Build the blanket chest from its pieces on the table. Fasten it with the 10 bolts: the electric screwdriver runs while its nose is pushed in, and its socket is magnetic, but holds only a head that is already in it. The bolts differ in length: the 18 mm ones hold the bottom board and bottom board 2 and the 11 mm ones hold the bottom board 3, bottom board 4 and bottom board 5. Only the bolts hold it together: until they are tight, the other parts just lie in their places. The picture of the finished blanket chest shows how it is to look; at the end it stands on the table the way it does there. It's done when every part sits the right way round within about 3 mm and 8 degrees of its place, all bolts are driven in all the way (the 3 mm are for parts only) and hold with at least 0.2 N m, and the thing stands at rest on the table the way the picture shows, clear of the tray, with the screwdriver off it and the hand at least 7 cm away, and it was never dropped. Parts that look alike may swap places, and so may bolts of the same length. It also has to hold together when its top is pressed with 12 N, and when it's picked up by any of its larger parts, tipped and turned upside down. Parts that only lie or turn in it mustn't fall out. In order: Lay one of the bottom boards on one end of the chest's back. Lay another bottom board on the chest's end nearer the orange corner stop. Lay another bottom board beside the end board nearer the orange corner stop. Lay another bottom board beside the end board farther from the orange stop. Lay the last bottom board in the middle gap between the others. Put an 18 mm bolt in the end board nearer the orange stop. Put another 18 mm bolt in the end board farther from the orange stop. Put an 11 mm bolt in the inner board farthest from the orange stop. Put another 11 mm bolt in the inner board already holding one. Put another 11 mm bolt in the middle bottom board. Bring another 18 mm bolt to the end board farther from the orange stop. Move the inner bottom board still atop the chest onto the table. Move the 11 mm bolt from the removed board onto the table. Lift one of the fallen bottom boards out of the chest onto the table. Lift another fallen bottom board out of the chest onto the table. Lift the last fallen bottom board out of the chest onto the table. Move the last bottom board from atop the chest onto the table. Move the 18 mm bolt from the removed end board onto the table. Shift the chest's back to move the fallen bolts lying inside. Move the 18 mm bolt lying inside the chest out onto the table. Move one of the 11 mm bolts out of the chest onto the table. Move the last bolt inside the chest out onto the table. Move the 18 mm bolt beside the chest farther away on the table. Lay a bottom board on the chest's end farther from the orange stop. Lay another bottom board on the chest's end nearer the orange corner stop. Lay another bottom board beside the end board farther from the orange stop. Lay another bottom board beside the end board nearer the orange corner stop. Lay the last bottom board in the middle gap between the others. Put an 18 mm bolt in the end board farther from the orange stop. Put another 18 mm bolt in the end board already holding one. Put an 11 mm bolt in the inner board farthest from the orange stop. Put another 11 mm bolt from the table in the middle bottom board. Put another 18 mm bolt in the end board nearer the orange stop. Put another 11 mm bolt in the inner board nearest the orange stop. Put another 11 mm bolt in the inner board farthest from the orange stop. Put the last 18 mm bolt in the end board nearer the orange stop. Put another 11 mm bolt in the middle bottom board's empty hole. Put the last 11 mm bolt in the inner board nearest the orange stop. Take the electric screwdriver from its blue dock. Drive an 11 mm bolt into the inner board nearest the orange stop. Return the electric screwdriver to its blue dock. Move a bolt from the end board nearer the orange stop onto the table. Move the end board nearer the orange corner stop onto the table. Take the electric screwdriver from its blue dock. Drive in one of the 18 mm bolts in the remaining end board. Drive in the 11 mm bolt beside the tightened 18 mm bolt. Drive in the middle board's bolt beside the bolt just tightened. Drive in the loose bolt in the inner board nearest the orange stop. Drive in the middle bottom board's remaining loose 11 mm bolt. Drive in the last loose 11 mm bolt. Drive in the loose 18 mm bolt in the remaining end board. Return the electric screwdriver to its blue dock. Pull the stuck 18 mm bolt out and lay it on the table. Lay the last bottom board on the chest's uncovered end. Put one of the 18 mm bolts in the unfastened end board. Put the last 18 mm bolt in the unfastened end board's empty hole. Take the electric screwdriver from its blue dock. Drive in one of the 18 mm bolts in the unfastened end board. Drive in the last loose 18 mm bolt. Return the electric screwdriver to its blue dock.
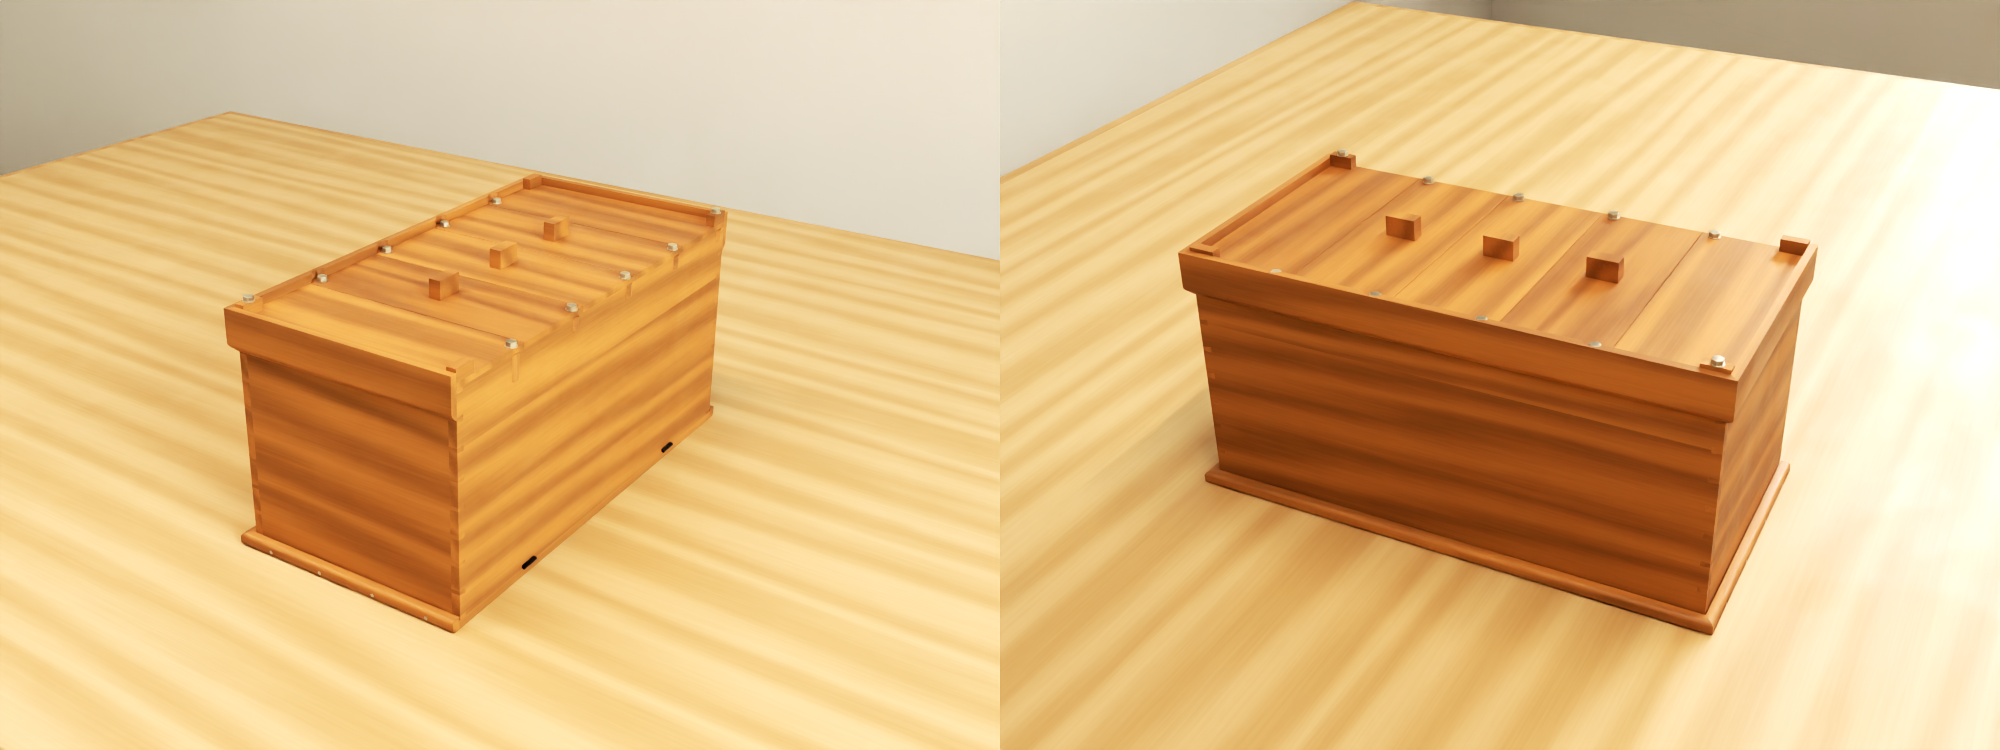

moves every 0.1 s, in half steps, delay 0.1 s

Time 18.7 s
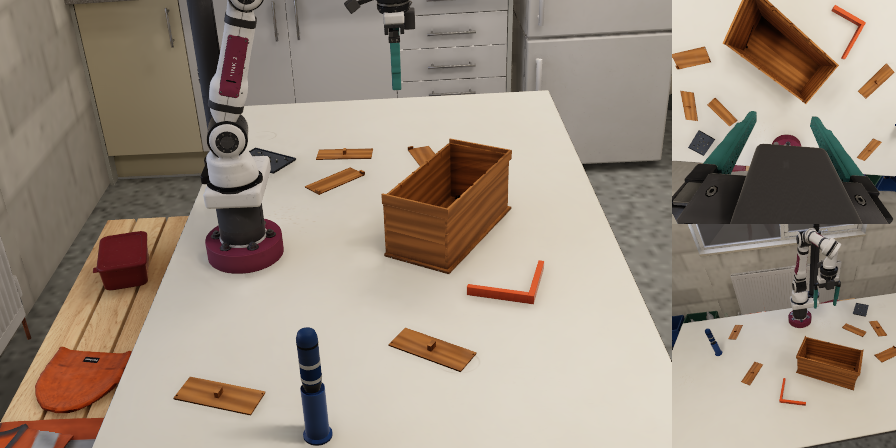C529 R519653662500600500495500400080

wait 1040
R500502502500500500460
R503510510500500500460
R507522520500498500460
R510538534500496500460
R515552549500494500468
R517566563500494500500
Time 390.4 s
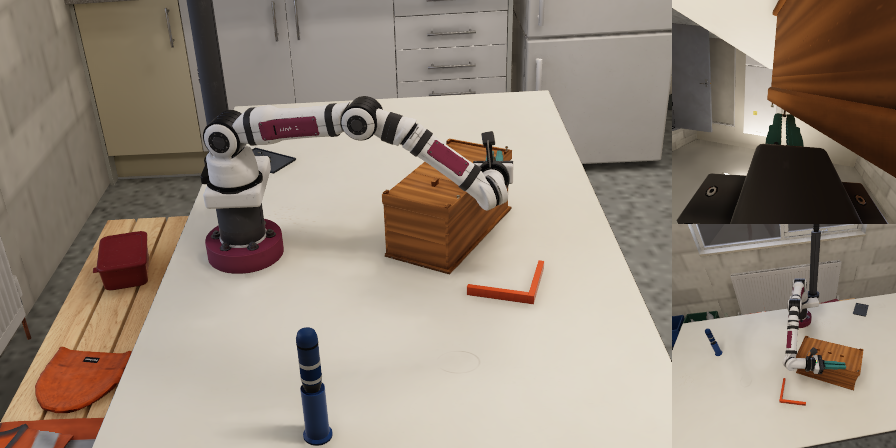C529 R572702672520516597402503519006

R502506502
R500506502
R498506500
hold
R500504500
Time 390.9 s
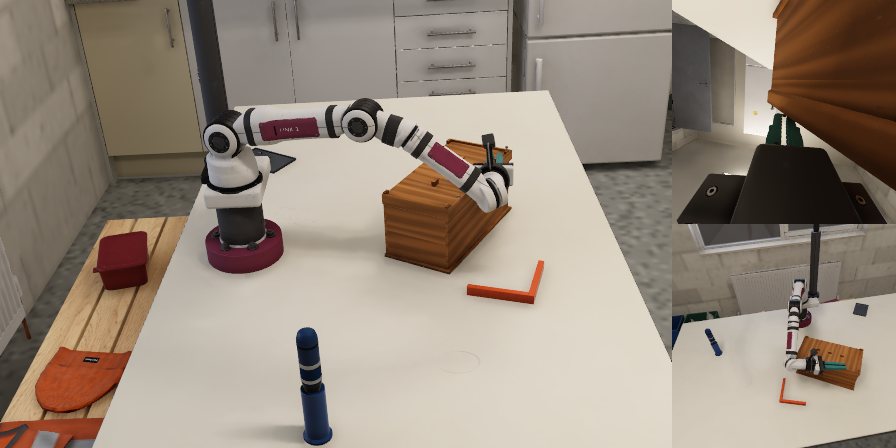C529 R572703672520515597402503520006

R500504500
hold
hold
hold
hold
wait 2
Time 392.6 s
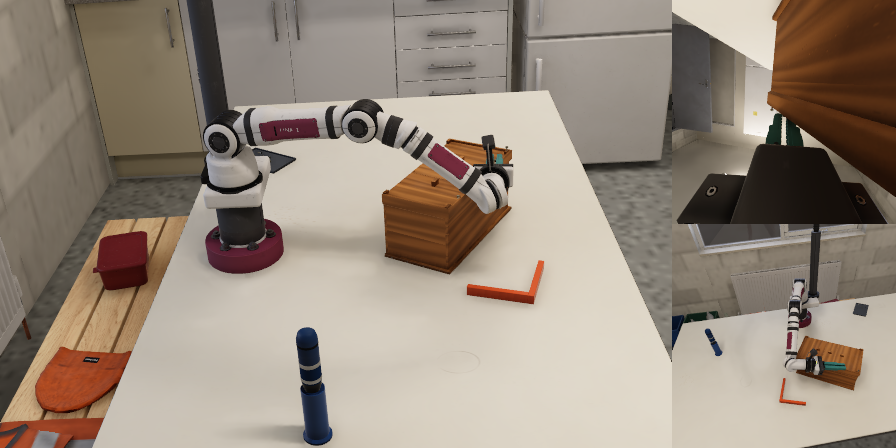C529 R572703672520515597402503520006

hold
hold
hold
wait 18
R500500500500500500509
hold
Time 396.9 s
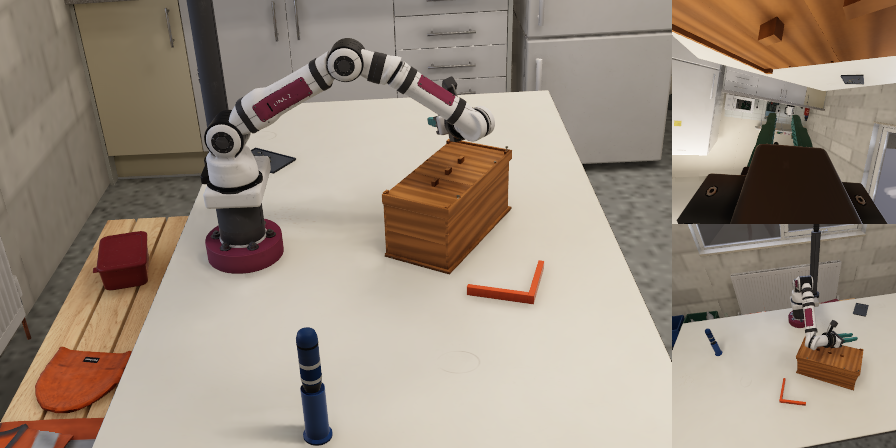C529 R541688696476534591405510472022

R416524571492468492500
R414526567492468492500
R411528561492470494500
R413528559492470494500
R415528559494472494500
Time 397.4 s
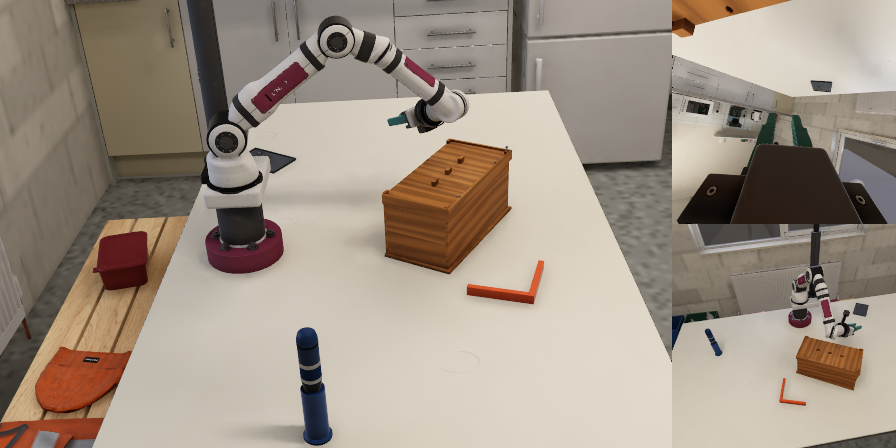C529 R516696715454543578418512445022

R417532561494472494500
R417534563494472494500
R419538564494472494500
R419540566496472494500
R419540564496472492500
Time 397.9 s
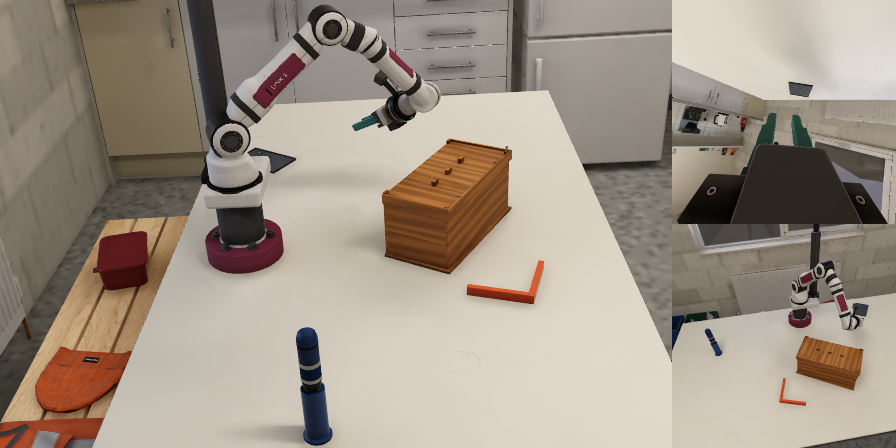C529 R497704730441549564432512427022

R417538563496474492500
R417538559496474492500
R417538555496474494500
R421538554496472494500
R425538558496472492500
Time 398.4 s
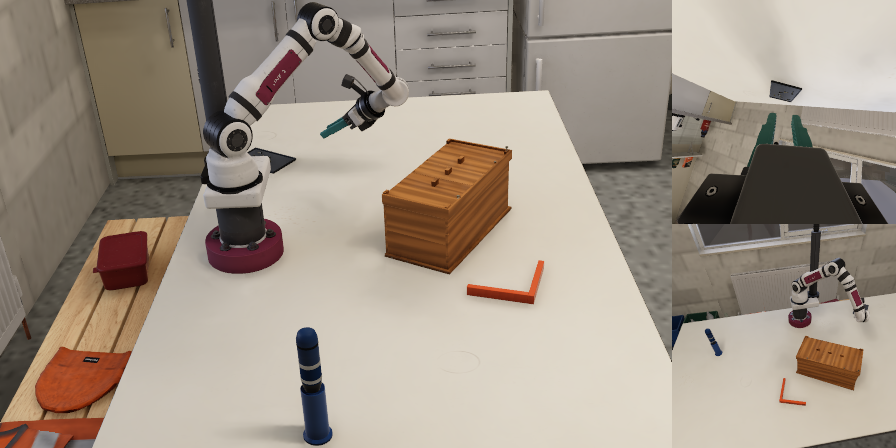C529 R473715747430556543455512411022

R427544562496472492500
R427548564498472492500
R427548562498470492500
R425544560498468492500
R423542558498466492500
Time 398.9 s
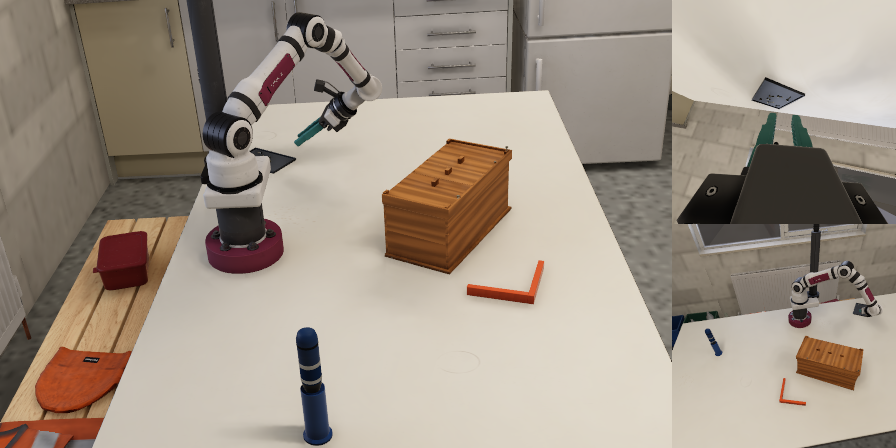C529 R456725761425562523479511403022

R423542558497464490500
R429538556499462490500
R433536552499462490500
R444530545500464492500
R456526536500470492500
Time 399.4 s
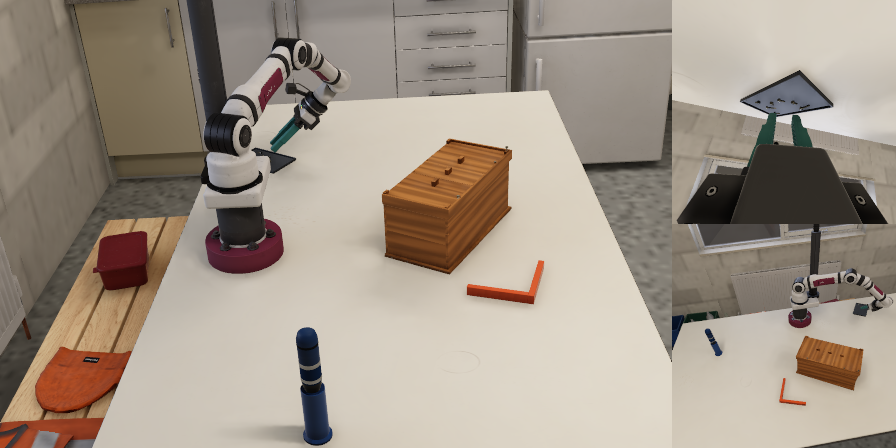C529 R438735774427568495515508401022

R471516524500480494500
R483510515502488498500
R490504509
hold
hold
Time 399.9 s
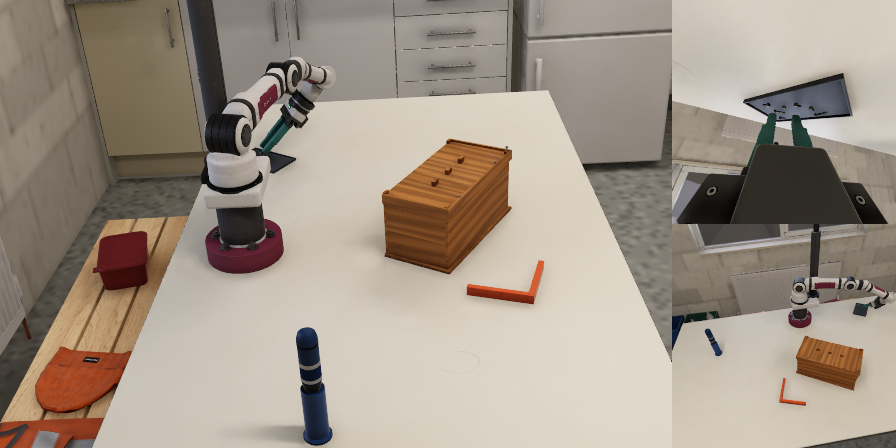C529 R432738779431570485529507404022

R502500500500500500500
hold
hold
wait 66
R500500500500500500488
R498502500
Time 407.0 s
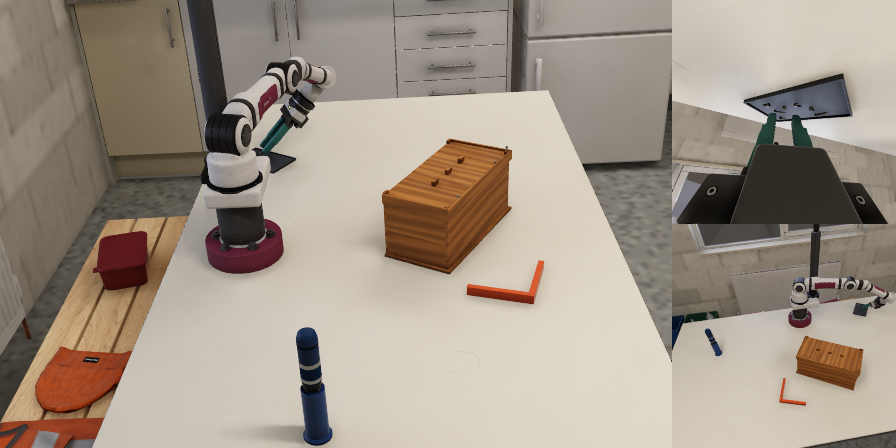C529 R432738779431570485529507404022

R496504500
R494508498500498500500
R492510498
R492510500500498500500
R494510500
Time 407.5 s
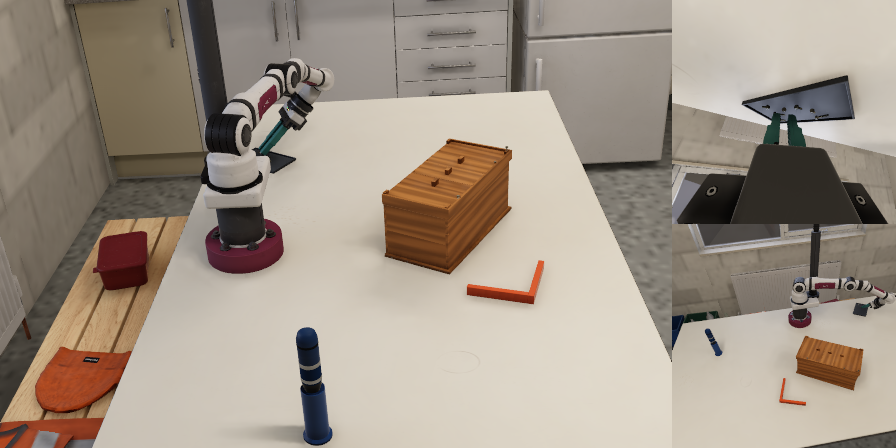C529 R431739779431570484530507405010

R496512500
R498512498
R498510500
hold
hold
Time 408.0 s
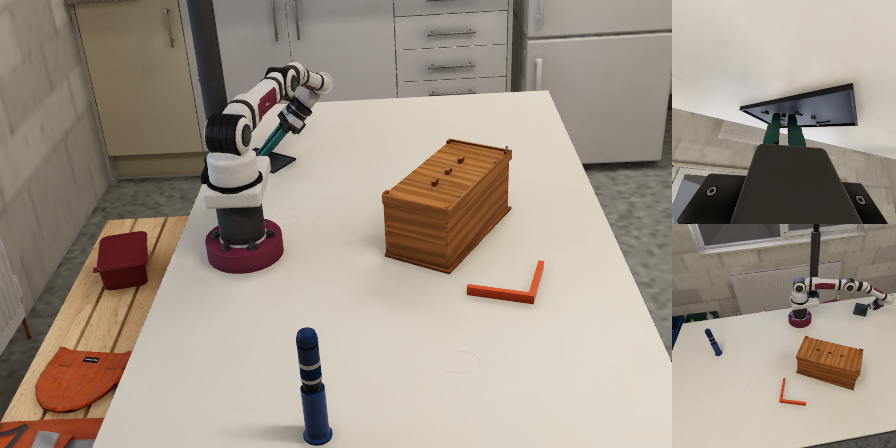C529 R430742779431570484530507405010

R500502502500500500490
hold
hold
R498502500
hold
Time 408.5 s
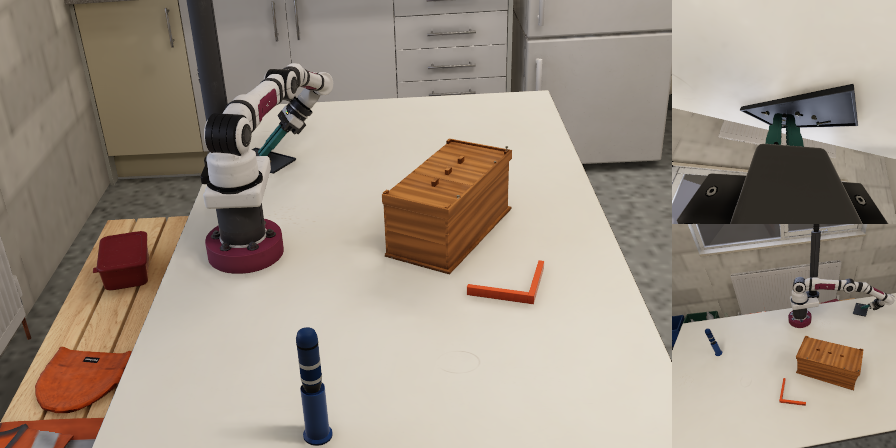C529 R430742779431570484530507405006

hold
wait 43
R500496500
R502490498500500498500
R506480496502502496500
R512472491504506494500
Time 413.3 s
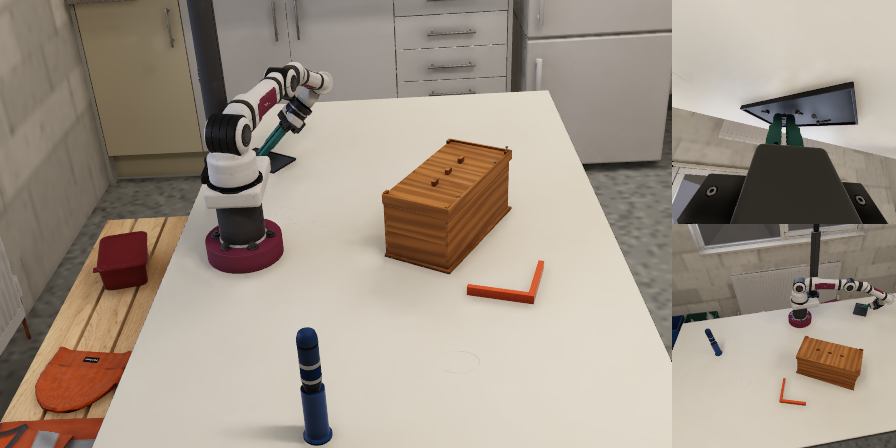C529 R430741779431571484530507405006

R523464485507510488500
R535460474509514481500
R550458459509518475500
R563458446509520473500
R573460440508522471500
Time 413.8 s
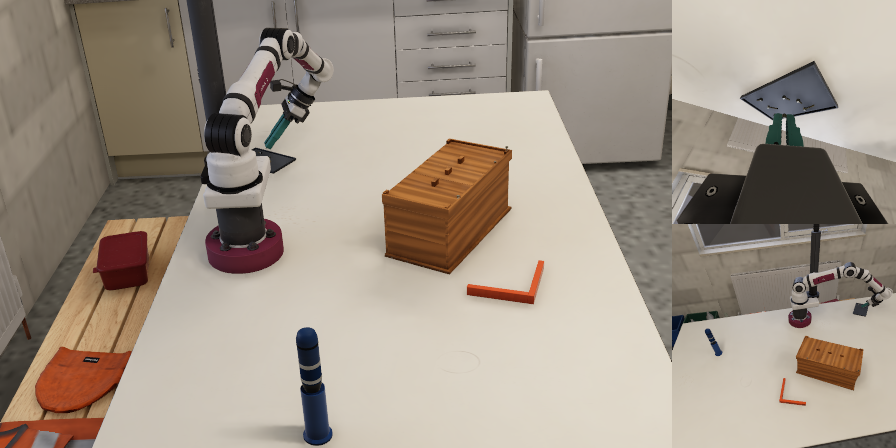C529 R437732773439579497520511403006

R577460438506522470500
R579462438504520470500
R579462436502518472500
R576462432501518474500
R578460430499520474500
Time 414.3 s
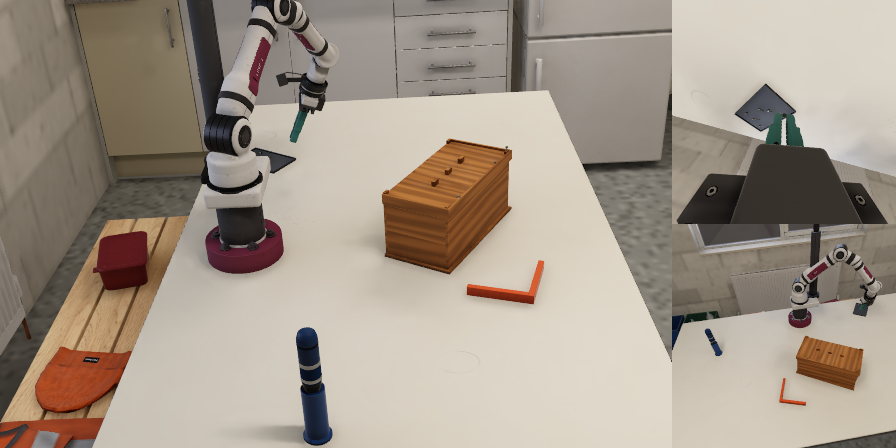C529 R459721756465592515502516401006

R580462428499518474500
R582466427496518472500
R584468427494518472500
R586468429493518474500
R588470425493518474500
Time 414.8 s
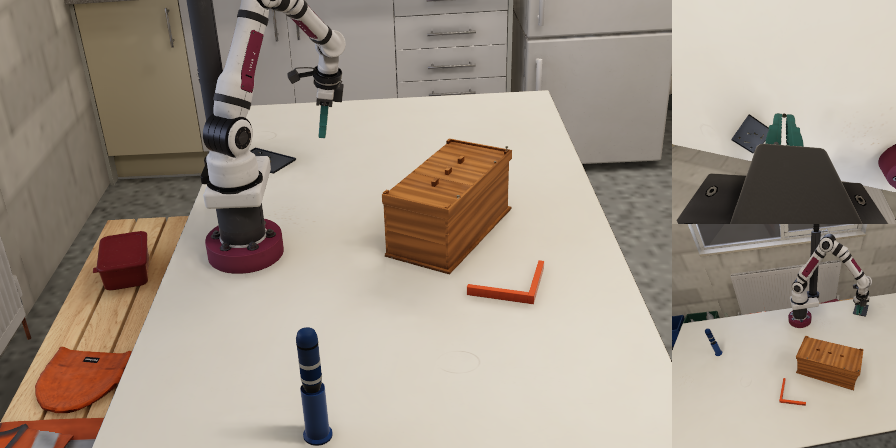C529 R477713739487597518491517402006

R588470421493518474500
R588470419491520474500
R588472421489520475500
R588474421486520473500
R588476419484520473500
